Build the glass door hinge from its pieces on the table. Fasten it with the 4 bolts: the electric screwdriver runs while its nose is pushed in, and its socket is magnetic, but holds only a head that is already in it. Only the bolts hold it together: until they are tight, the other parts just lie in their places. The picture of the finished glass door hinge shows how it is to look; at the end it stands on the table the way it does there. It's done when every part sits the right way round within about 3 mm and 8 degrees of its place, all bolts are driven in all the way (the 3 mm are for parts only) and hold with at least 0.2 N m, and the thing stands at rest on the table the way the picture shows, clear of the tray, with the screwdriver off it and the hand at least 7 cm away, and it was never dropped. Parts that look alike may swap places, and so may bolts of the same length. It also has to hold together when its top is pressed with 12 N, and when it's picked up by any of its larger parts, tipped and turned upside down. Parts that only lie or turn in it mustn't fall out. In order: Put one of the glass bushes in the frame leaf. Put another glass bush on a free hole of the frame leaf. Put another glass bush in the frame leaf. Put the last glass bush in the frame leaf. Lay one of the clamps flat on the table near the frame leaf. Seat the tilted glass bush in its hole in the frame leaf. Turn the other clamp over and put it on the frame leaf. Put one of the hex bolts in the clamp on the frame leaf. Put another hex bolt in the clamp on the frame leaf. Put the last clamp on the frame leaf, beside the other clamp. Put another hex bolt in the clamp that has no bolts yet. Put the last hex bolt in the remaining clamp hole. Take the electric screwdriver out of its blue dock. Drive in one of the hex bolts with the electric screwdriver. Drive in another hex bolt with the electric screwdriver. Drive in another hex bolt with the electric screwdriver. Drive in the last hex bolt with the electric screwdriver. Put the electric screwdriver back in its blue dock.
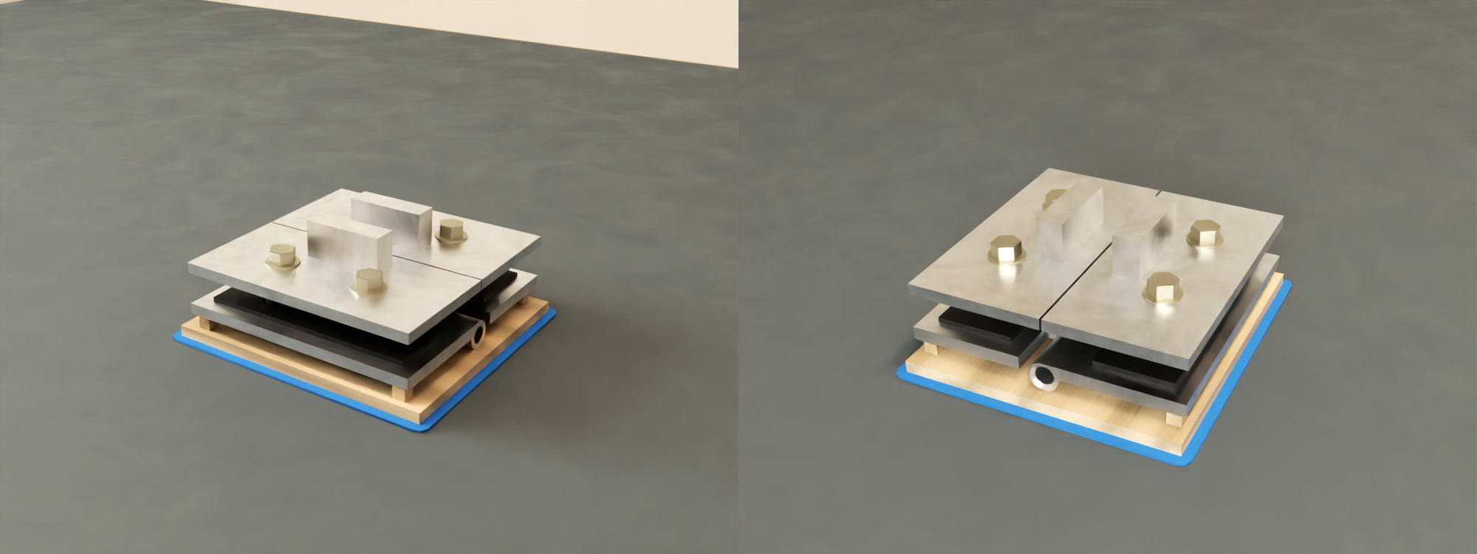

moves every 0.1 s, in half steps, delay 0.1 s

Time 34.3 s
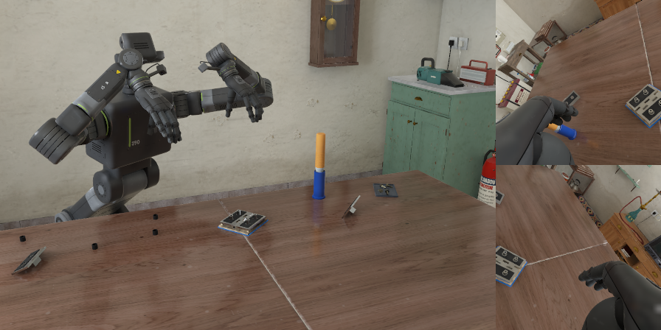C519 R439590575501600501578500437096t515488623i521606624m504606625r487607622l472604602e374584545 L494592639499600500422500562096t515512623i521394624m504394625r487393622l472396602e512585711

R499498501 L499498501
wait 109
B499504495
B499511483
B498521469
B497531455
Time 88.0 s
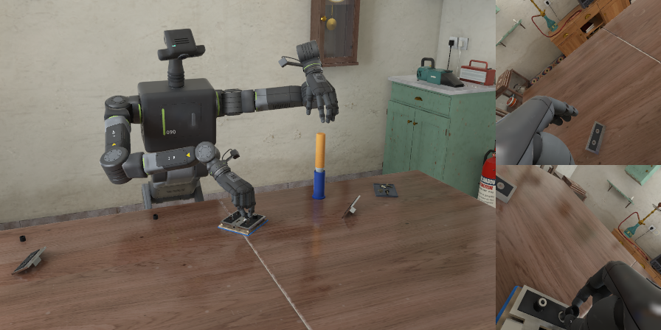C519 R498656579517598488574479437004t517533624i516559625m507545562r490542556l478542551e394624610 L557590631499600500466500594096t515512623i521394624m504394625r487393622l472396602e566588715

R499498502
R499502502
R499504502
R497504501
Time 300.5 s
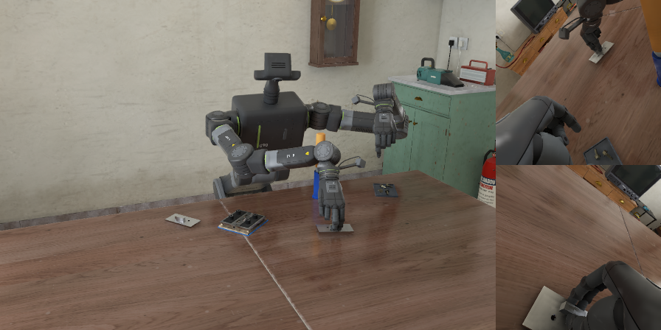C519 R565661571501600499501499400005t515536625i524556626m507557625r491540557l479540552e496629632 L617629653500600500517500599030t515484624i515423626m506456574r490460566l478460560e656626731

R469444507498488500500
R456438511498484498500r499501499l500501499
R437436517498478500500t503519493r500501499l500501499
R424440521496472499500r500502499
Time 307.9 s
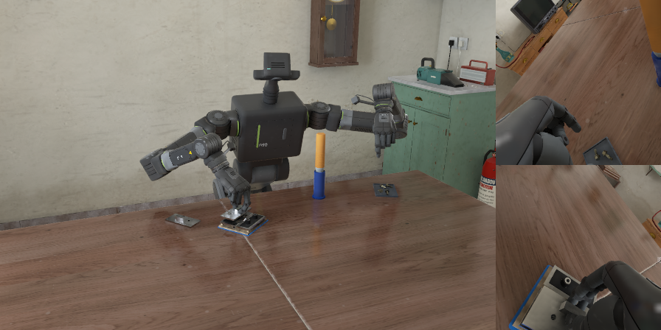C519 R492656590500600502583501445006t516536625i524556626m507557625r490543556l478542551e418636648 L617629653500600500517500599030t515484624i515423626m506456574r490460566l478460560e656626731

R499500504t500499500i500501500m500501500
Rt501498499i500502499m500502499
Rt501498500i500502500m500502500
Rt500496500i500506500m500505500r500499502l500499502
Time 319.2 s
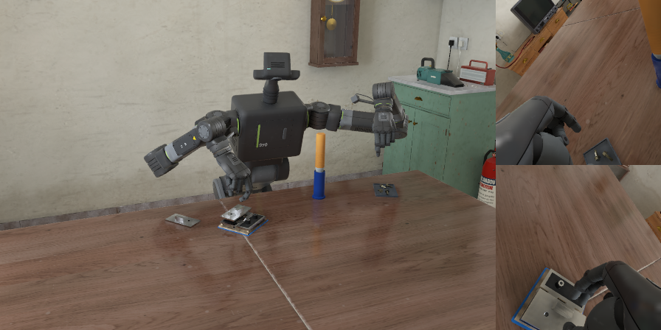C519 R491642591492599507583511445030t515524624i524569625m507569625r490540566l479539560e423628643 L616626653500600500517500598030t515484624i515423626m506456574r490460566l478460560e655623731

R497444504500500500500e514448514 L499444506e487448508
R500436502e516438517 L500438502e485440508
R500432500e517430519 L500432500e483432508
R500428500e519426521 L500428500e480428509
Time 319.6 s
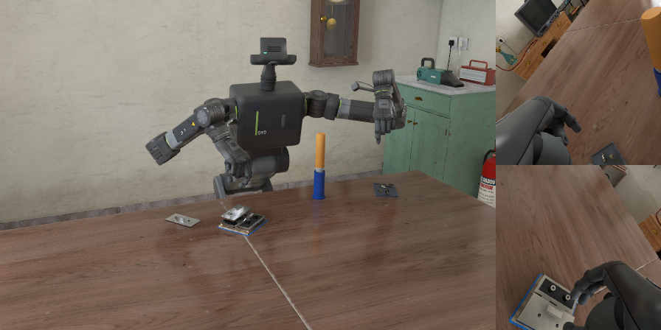C519 R490629591492599506583510445030t515524624i524569625m507569625r490540566l479539560e426615645 L616614654500600499517501598030t515484624i515423626m506456574r490460566l478460560e653610732

R500426502e521422525 L500424500e476426511
R500428502e524422528 L498426500e474428510
R500434500e526426530 L498432500e472434510
R500440500e530434531 L500440500e470442510
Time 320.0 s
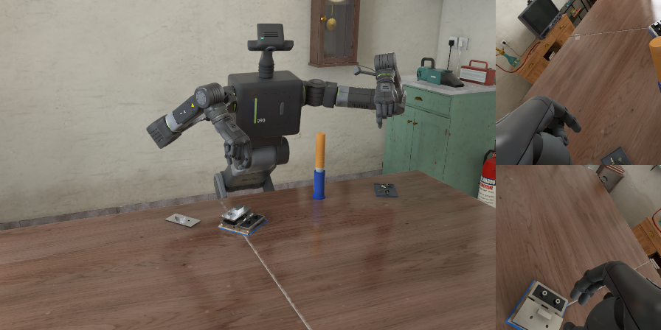C519 R491616591492599506583511445030t515524624i524569625m507569625r490540566l479539560e427604647 L616600654500600499517501598030t515484624i515423626m506456574r490460566l478460560e652598733

R500448500e530442531 L500448500e471450508
R500458502500500500500e530452529 L500458500e471460506
R500468502e528462526 L500466500500500500500e471470504
R498482502500500500500e527478524 L500480500502500500500e475484504
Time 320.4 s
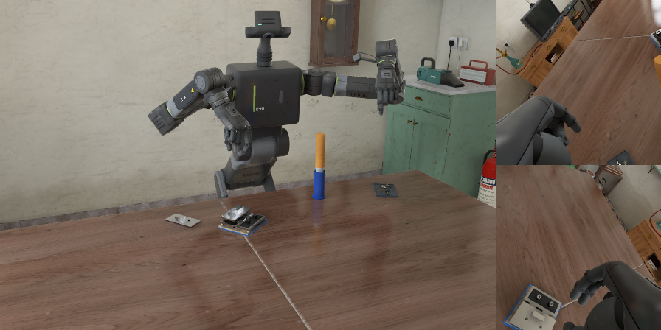C519 R491606591492599507583511445030t515524624i524569625m507569625r490540566l479539560e429593648 L616590653500600499517501598030t515484624i515423626m506456574r490460566l478460560e650588733

R500494500e523490520 Le477496503
Re516496514 L500500500
R500500502 Le490502503
hold
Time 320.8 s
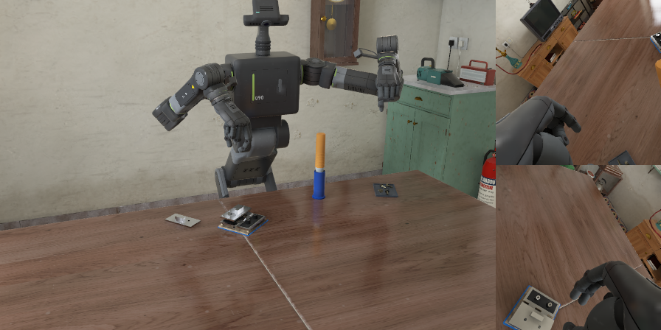C519 R491604591492599507583511445030t515524624i524569625m507569625r490540566l479539560e433591651 L616587653499600500517500598030t515484624i515423626m506456574r490460566l478460560e647585733

hold
hold
R500494502500500500500 B500498500
B501489500
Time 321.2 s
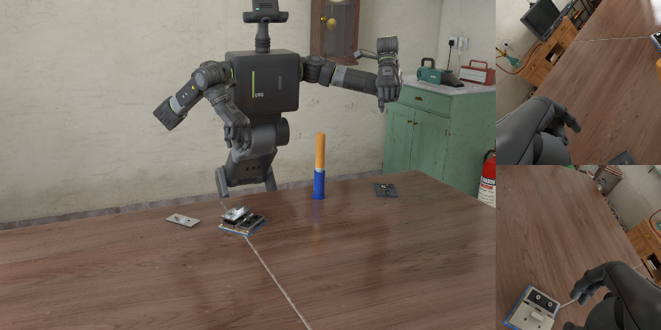C519 R491604591492599507583511445030t515524624i524569625m507569625r490540566l479539560e433590651 L617588653500600500517500598030t515484624i515423626m506456574r490460566l478460560e646586733

B501475501
B502461501
B503450501
B503444501
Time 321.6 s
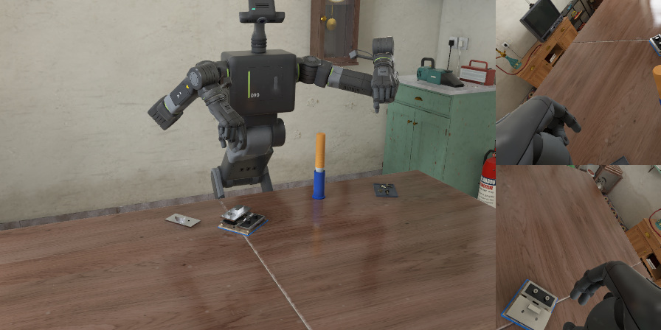C519 R481604587491599507583511445030t515524624i524569625m507569625r490540566l479539560e419590646 L606588649499600500517500599030t515484624i515423626m506456574r490460566l478460560e633586727

B503442502
L503498505 B503446501
B502454501
B502466501
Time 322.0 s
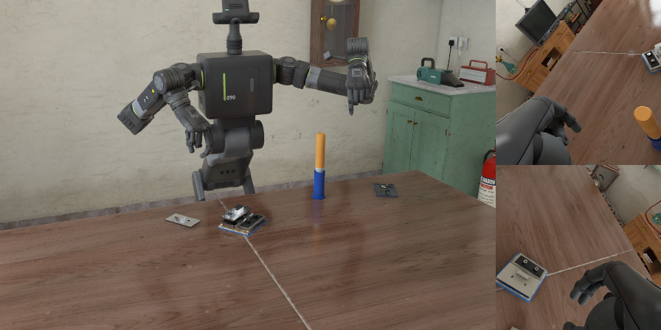C519 R461604579492599507583511445030t515524624i524569625m507569625r490540566l479539560e403590639 L586587641500600500517500599030t515484624i515423626m506456574r490460566l478460560e616586722

B501480501
hold
hold
R503494505
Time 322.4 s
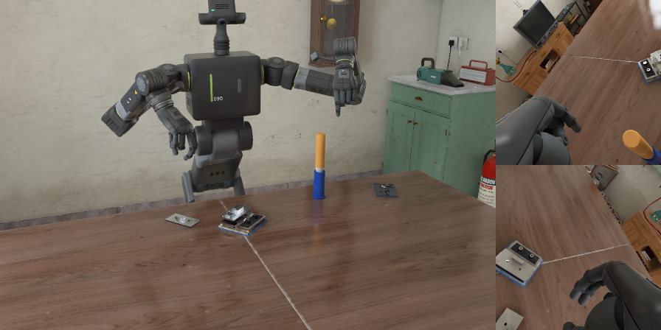C519 R452604575492599507583511445030t515524624i524569625m507569625r490540566l479539560e394590635 L577587638500600500517500599030t515484624i515423626m506456574r490460566l478460560e607586720

hold
hold
hold
hold
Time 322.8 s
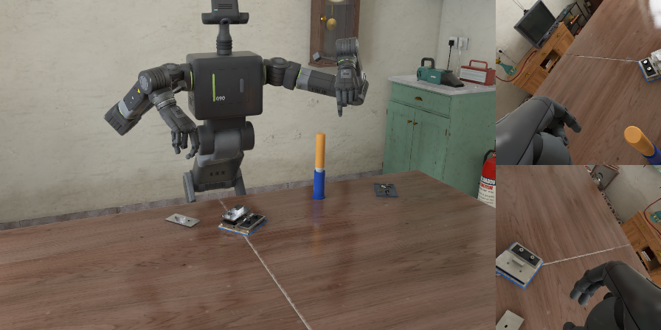C519 R453604576491599507583511445030t515524624i524569625m507569625r490540566l479539560e394590636 L578588639500600500517500599030t515484624i515423626m506456574r490460566l478460560e607586719

hold
hold
hold
hold
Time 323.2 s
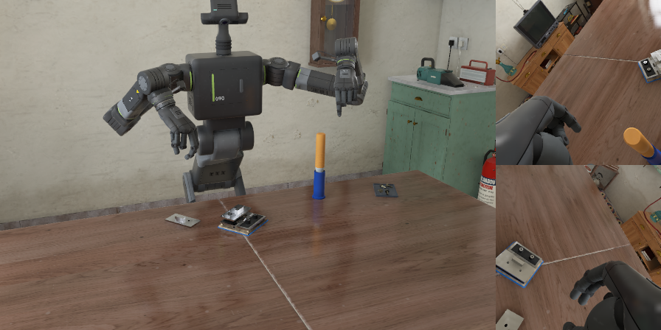C519 R453604576491599507583511445030t515524624i524569625m507569625r490540566l479539560e394590636 L578588639500600500517500599030t515484624i515423626m506456574r490460566l478460560e607586719

hold
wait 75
R493496503 L502502502500502500500t500495500i500506500
R485490506498502498500 L507510505500504500500t500490500i500511500
R470482512497504495500 L519524511500508500500t500488500i500513500
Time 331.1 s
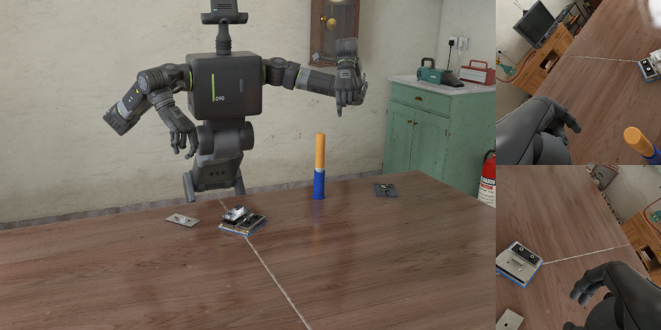C519 R451603576492599507583511445030t515524624i524569625m507569625r490540566l479539560e393590636 L578589639500600500518500598023t515480624i515428626m506456574r490460566l478460560e607587720

R449474516497508495500 L534544517500514500500t500489500i500507499
R432466522495510493500 L545560521500522500500t500499500i500505499
R423458525495510491500 L555572527500526500500t500491497i501513496m500500499r500500499l501500499
R423456527495510491500 L558580531500528500500t501483494i503520493m500500497r500500497l501500497
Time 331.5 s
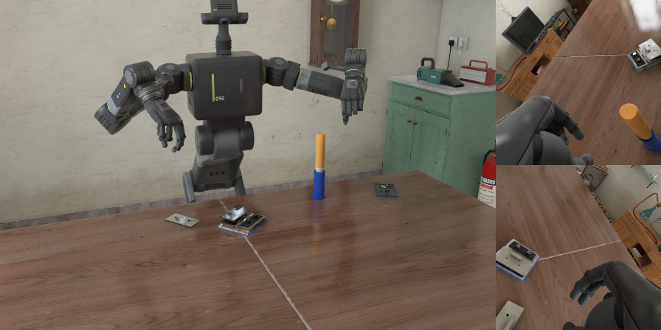C519 R439597579497600504580504440030t515524624i524569625m507569625r490540566l479539560e382590642 L587600643500600501532499595008t515471624i516439624m506456574r490460566l479460559e609590730

R433462526495510493500 L564582534498528500500t502480493i504521492
R450472525497508495500 L562582532498528500500t501487496i502511496m500500497r500500497l500500497
R465482519499504496500 L561584527500528500500t501493498i501505498m500500497r500500497l500500498
R480490511498502498500 L557582525500528500500t499509503i497487504m500500504r500500502l500500502
